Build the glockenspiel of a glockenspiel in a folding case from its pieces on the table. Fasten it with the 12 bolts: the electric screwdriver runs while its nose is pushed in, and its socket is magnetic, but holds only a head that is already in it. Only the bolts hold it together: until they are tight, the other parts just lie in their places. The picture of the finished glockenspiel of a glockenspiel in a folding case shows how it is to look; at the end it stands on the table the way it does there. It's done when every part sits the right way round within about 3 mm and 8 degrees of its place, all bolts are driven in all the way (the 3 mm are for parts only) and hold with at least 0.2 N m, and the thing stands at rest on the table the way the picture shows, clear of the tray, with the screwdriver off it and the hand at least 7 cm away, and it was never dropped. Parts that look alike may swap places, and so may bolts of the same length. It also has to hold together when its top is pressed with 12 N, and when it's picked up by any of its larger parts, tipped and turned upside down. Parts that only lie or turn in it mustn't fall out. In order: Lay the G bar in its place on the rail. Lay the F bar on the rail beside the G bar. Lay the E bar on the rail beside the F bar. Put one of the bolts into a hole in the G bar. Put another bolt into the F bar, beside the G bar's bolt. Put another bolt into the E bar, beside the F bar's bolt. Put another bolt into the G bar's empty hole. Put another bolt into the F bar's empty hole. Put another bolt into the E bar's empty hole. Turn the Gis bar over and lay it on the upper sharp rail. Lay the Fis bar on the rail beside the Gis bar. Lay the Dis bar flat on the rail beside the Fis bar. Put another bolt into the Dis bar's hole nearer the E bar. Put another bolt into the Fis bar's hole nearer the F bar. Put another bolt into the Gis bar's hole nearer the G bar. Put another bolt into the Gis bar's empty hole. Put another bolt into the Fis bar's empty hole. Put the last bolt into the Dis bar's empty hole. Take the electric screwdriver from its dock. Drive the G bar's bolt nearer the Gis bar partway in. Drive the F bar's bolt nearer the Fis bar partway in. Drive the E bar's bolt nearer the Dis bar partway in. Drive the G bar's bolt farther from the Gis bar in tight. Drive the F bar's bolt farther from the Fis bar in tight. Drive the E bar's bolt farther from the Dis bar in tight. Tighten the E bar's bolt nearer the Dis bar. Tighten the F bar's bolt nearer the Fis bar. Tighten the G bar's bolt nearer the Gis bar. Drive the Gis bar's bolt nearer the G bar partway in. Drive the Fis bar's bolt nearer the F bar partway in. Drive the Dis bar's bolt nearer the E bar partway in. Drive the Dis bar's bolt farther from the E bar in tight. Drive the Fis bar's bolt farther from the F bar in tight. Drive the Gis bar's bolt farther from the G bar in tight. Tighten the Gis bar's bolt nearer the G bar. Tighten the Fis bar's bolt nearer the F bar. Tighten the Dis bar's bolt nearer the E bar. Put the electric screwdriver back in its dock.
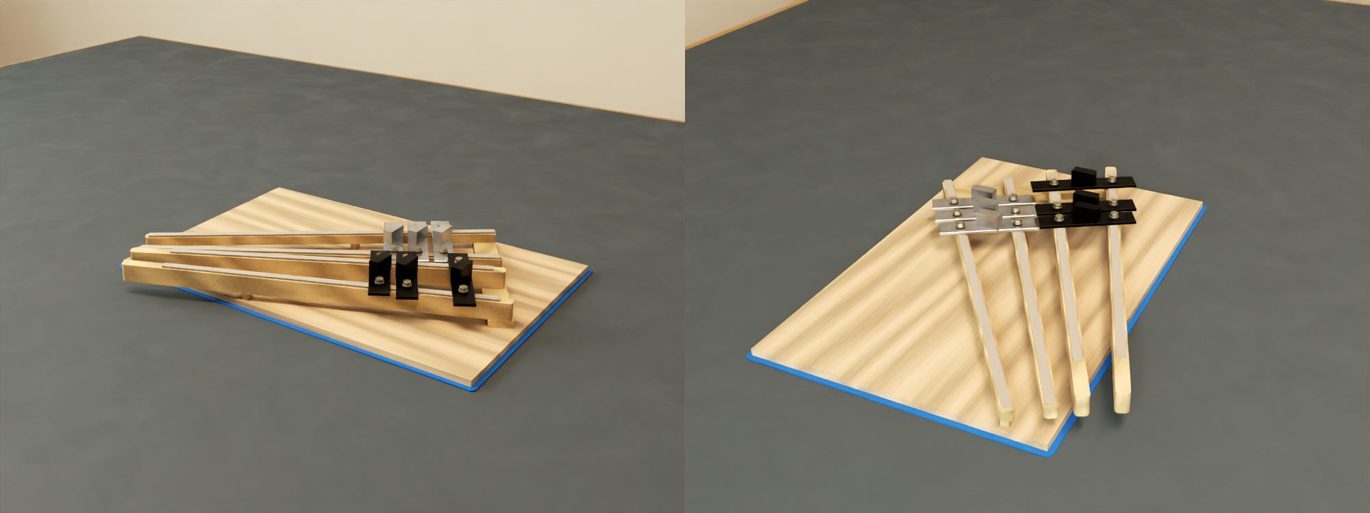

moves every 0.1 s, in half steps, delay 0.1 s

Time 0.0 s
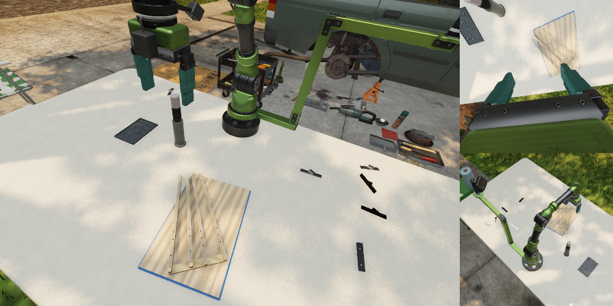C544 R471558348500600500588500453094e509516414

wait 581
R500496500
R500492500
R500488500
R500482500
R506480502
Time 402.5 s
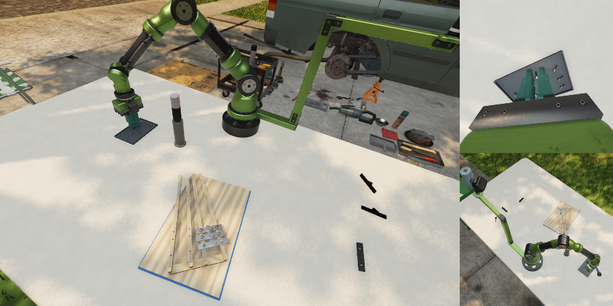C544 R410641425500600500564500577013e469533433

hold
hold
hold
hold
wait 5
Re499500517
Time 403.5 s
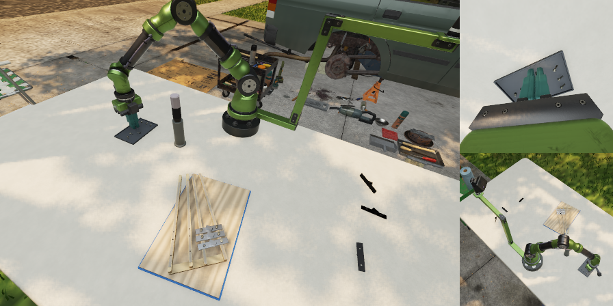C544 R410641425500600500564500577006e469533433

hold
hold
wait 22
R500498500
R500496500
R500490500e507494491
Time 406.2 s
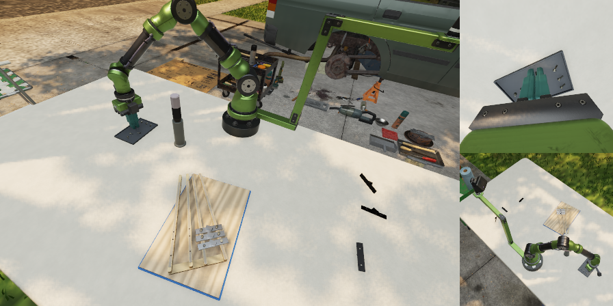C544 R410641425501600500564500577006e468533435

R500484500
R504476498
R507468495500498500500
R515460487
R523450480500496500500
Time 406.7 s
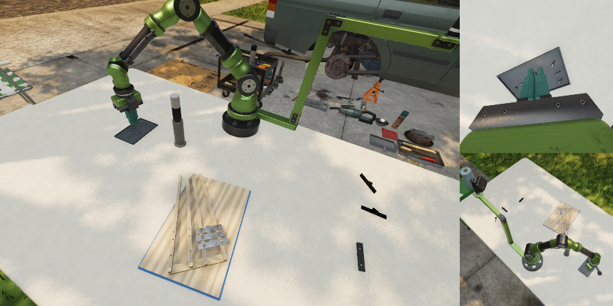C544 R411636425500600500564500577006e471531434

R533436475500494500500
R540426468500494500500
R544422463500494500500
R548420461500494497500
R548420464500494497500
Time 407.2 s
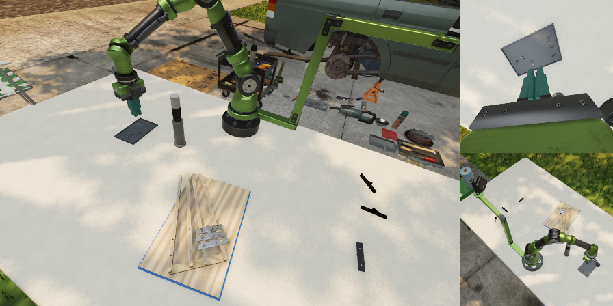C544 R420618417499600500560501580006e485521433

R547420463500494500500
R547420463500492500500
R547422463501492498500
R548426464501492498500
R550432463498492499500
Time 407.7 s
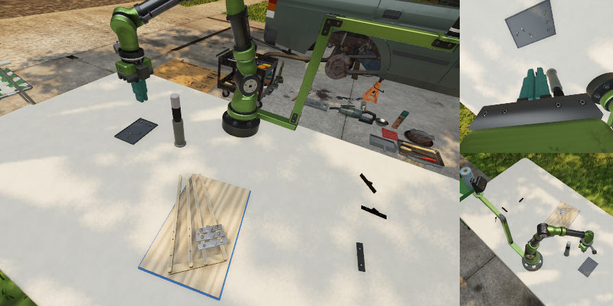C544 R433596407500600500554500584006e502513433

R552444459498490499500
R556460455501488498500
R559478450501486498500
R563492443500486500500
R562504440500486500500
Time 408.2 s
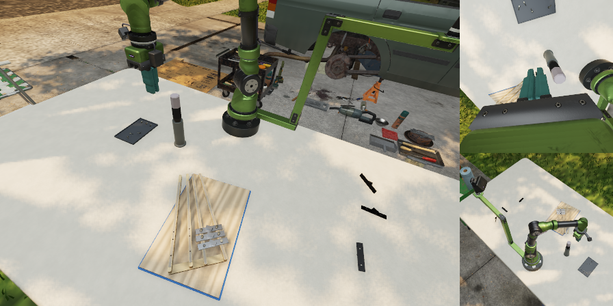C544 R448583395500600500545500589006e514511434

R560518440498486499500
R556532442498486499500
R553544445500486500500
R552552449500488500500
R550556455498488499500
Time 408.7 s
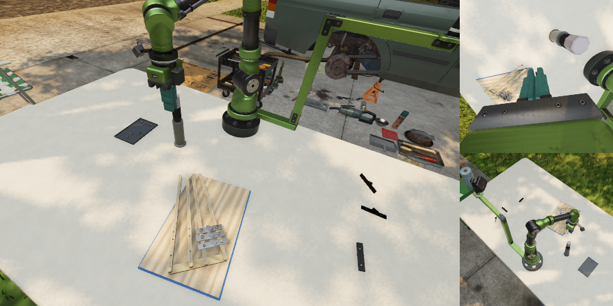C544 R464589379500600500533500594006e516511433

R550558458498488499500
R553558458500488500500
R555558459500488500500
R557558463499488502500
R557560466499488502500
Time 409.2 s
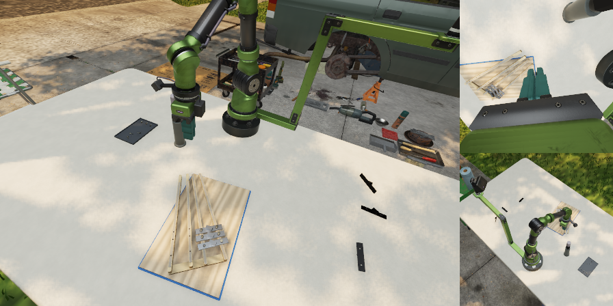C544 R479605367500600501522499598006e512512428

R557560469498488499500
R557560469498488499500
R559560467500488500500
R558560464500488500500
R556560460498488499500
